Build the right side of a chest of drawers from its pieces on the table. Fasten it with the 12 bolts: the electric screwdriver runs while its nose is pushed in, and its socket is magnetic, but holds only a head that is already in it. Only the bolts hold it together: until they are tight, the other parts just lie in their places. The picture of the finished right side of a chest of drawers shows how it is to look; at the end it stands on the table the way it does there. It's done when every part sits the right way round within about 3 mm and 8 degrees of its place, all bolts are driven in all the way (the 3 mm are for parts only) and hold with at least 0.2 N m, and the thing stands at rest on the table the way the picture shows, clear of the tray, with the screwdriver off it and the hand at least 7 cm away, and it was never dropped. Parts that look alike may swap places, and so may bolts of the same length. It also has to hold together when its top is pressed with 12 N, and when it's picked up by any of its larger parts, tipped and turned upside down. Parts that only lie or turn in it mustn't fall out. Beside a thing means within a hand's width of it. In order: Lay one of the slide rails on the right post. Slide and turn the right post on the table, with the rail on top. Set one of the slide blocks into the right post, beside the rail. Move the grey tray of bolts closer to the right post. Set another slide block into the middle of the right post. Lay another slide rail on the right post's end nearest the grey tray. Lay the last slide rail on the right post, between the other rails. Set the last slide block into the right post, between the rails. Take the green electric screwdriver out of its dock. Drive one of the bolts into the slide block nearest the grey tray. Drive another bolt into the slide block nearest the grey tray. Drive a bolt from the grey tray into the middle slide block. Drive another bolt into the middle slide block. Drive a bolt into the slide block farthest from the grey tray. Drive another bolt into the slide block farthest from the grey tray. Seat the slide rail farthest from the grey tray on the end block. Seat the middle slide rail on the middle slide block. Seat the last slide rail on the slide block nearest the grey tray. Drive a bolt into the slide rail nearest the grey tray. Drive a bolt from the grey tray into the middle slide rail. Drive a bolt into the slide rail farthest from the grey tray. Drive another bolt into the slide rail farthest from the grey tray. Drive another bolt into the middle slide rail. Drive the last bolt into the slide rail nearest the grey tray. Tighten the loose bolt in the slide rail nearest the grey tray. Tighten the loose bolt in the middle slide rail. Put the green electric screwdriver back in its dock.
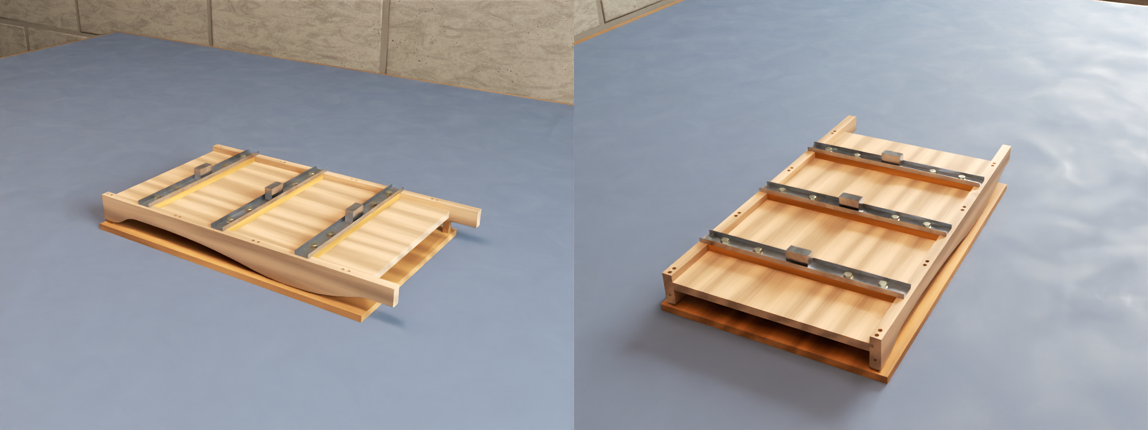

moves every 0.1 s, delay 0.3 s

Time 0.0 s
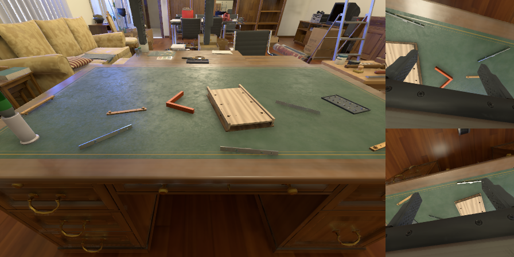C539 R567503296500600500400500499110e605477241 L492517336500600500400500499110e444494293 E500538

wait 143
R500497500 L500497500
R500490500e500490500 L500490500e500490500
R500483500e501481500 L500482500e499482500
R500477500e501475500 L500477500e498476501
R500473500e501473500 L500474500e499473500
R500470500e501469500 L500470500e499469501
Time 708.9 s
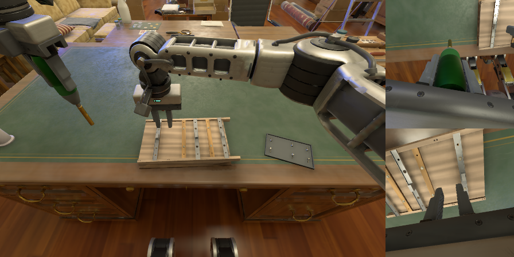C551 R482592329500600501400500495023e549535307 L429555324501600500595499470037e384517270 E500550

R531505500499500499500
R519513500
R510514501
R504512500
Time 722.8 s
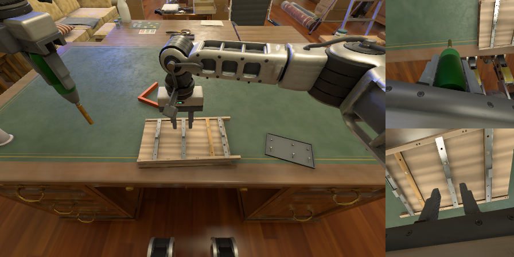C551 R494595330500600501400500495035e563537308 L429554324501600500595500470037e384515270 E500550

hold
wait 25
R503499501500500500488
R508498501
R516495501
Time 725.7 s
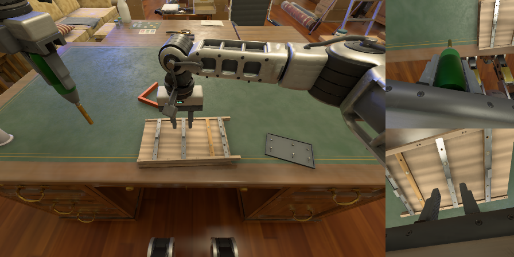C551 R494594329500600501400500495035e562537308 L429554324501600500595500470037e384515270 E500550

R527491501
R538489502
R546488501
R547490500
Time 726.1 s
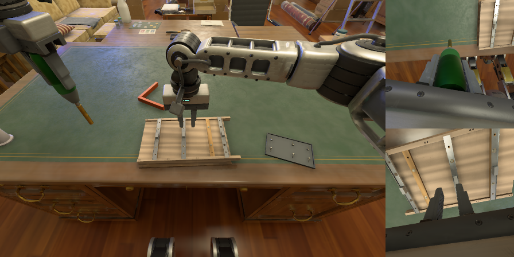C551 R499593330500600501400500495023e566536307 L429554324501600500595499470037e384515270 E500550

R541497500
R531505500499500499500
R520511500
R512513501
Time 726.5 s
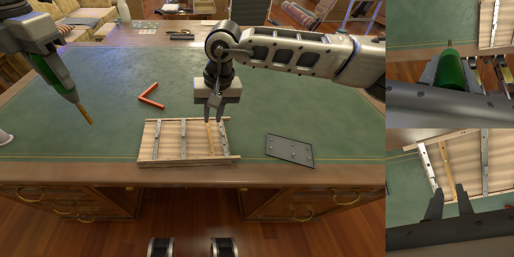C551 R518588331500600501400500495023e583534304 L429554324501600500595499470037e384515270 E500550

R505512500
R501509500
R500505500
hold
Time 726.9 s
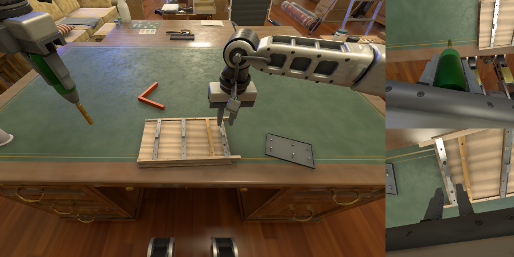C551 R526593331500600500400500495023e591535300 L429554324501600500595500470037e384515270 E500550

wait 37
R500501500
R501504500
R501509500
R501515501
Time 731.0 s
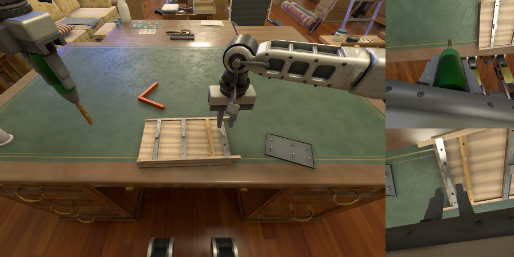C551 R526595331501600500400501495023e591536300 L429554324501600500595500470037e384515270 E500550

R500518502
R500516501
R501513500
R501510500
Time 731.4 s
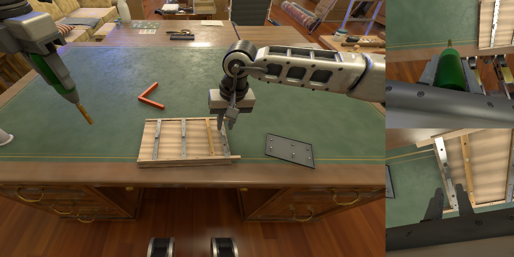C551 R526599331501600500400501495023e591538300 L429554324501600500595500470037e384515270 E500550

R500508501
R500505501
R500503500
hold
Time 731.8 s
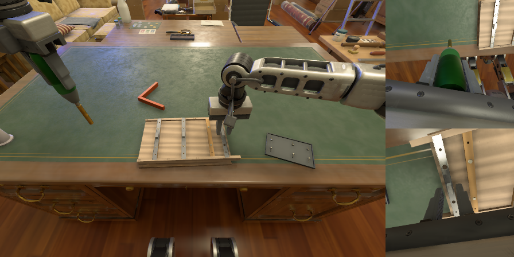C551 R526605332501600500400501495023e590541300 L429554324501600500595500470037e384515270 E500550

hold
R500499500500500500476
hold
hold
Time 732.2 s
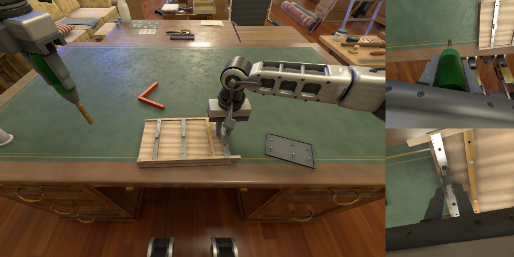C551 R526606332501600500400501495023e590542300 L429554324501600500595500470037e384515270 E500550

R500500500
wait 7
R500499500
R500494500
R499487499
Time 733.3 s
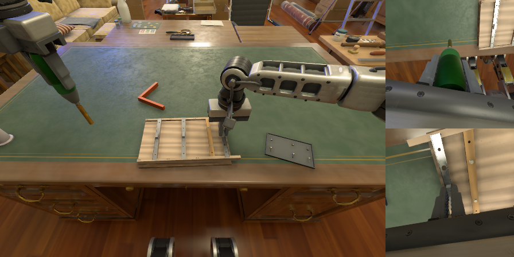C551 R526606332501600500400501495006e590542300 L429554324501600500595500470037e384515270 E500550

R494480499
R488475499
R483477500
R481483500
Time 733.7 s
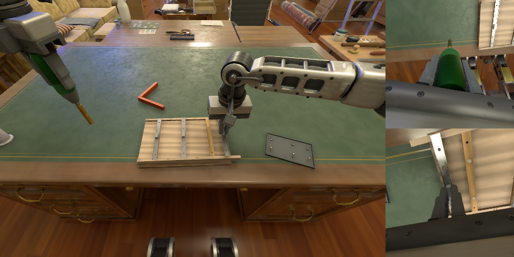C551 R526602332501600500400501495006e590541300 L429554324501600500595500470037e384515270 E500550

R483496499500500501500
R486507499
R493512499
R498511500
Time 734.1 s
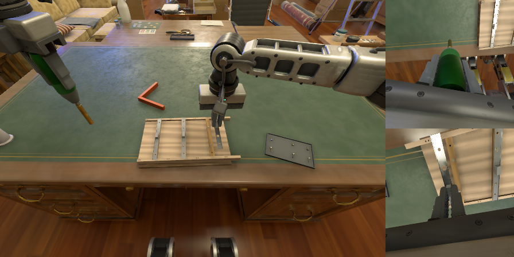C551 R518594331501600500400500495006e585537303 L429554324501600500595500470037e384515270 E500550

R500506500
R500502500
hold
hold
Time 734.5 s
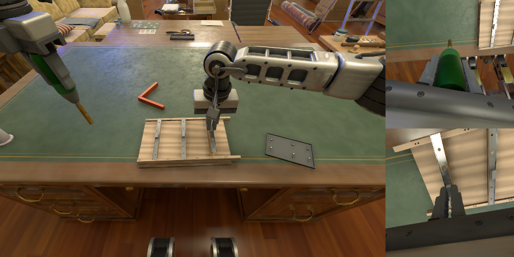C551 R516598331500600500400500495006e582539303 L429554324501600500595500470037e384515270 E500550

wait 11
R500501500
R500504500
R500507500
R501511500
R501512500
R501509500
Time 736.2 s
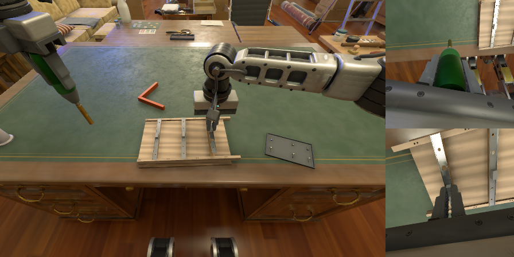C551 R516599331500600500400500495006e582539303 L429554324501600500595500470037e384515270 E500550

R500507500
R500505500
R499503500
R499502501
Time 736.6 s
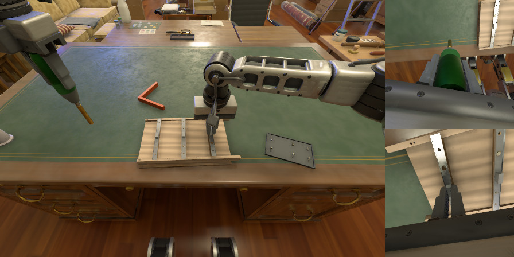C551 R516604331500600500400500495006e582541303 L429554324501600500595500470037e384515270 E500550

hold
R500501499
R500502499
R500503499
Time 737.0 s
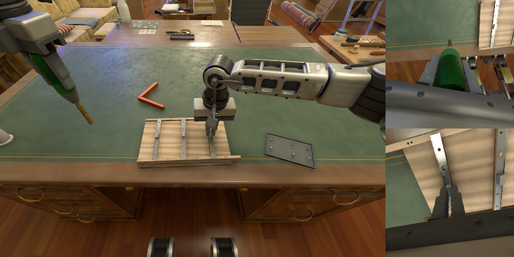C551 R516606331500600500400500495006e582542303 L429554324501600500595500470037e384515270 E500550

R500502500
R500502501
hold
R500503499
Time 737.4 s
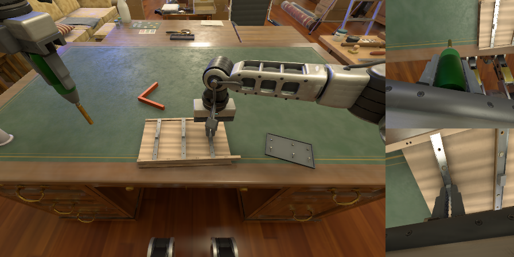C551 R516606331500600500400500495006e582543303 L429554324501600500595500470037e384515270 E500550

hold
R501503500
R501503501
R500503500
hold
R501503500
hold
R500503500
R499503500
R500503500
R500503499
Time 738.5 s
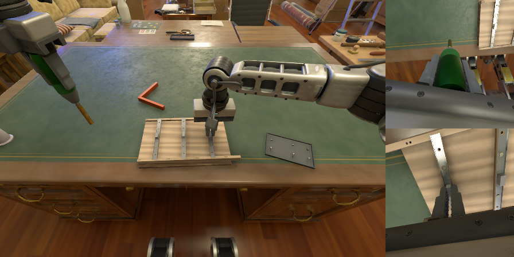C550 R516606332499600500400500495006e582543303 L429554324501600500595500470037e384515270 E500550

hold
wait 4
R500503499500500500515
R500503499500500500513
R500502500
